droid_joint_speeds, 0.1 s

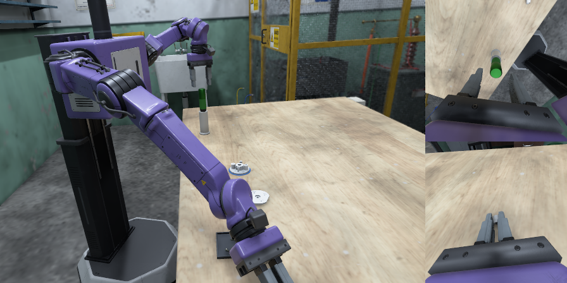R joints 91 30 13 42 -108 -28 -58, 703 -604 19, 57 -61 -55, -73 -68 0, 13. L joints 138 68 59 139 -34 -106 -135, 334 213 227, 0 0 -100, -80 -60 0, 58. Torso joints 694. Camera 683 -969 469, -24 89 -38, 97 24 -5

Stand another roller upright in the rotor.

[0.09, 0.03, -0.02, 0.10, -0.01, 0.02, -0.06, 0.91, 0.00, 0.00, 0.00, 0.00, 0.00, 0.00, 0.00, 0.39, 0.000]
